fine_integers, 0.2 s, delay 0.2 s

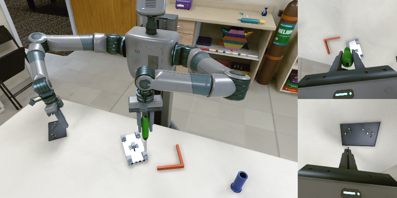R 547 -330 56, 2 25 -97, -85 -50 -15, 3. L 569 159 238, 0 0 -100, 43 -90 0, 36. Base. Camera 1135 379 889, -73 -27 -63, -35 94 1
54716,-33026,5552,-25310,14275,1602,276,56944,15894,23779,30615,6887,-9,3612,0,0,0

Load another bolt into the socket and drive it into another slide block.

53500,-27936,5704,-25699,7024,1225,0,56934,15893,23896,30596,6882,-13,2648,-1,1,-2
